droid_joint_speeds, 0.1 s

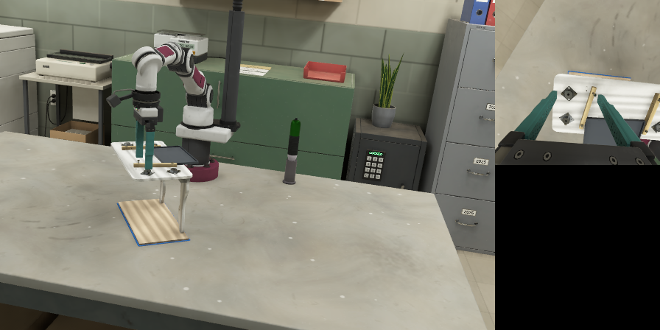R joints -1 55 36 -35 109 -160, 541 10 224, -1 -1 -100, -81 -58 1, 80. Camera 1778 473 669, -94 -15 -32, -19 98 9

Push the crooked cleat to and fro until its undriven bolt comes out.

[0.00, -0.03, 0.22, 0.13, -0.27, 0.13, 0.00]
